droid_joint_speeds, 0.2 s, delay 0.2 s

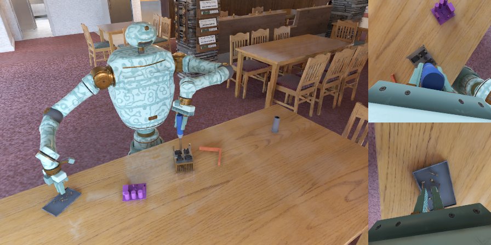R joints 5 63 1 82 95 -101 -93, 371 -581 47, 0 0 -100, 89 46 0, 13. L joints 97 31 -90 114 109 -84 39, 439 30 239, 12 -31 -94, -94 -35 0, 32. Torso joints 319. Base. Camera 1409 -492 930, -74 42 -52, 50 86 -2

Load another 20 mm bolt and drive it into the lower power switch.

[0.00, 0.00, 0.00, 0.00, 0.00, 0.00, 0.00, 0.88, -0.01, 0.00, 0.00, -0.01, 0.00, 0.00, -0.02, 1.00, 0.000, 0.000, 0.000, 0.00]
